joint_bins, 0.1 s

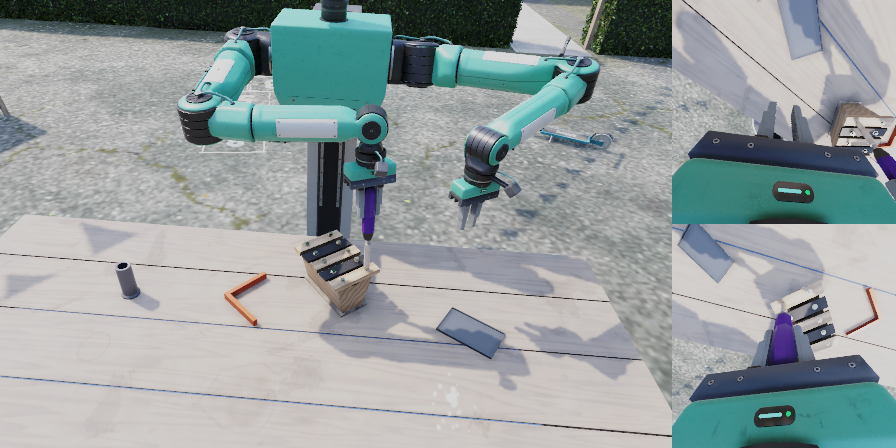R joints 86 3 -87 93 -100 91 65, 515 131 1050, 10 5 -99, 42 -91 0, 29. L joints 103 71 -112 119 -91 79 -103, 481 372 1013, -1 0 -100, 50 -86 0, 22. Torso joints 706. Base. Camera 1412 95 1659, -81 -4 -59, -7 100 4

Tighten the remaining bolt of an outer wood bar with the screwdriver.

127 127 129 123 131 129 125 1 128 128 128 128 128 128 128 53 128 128 128 128
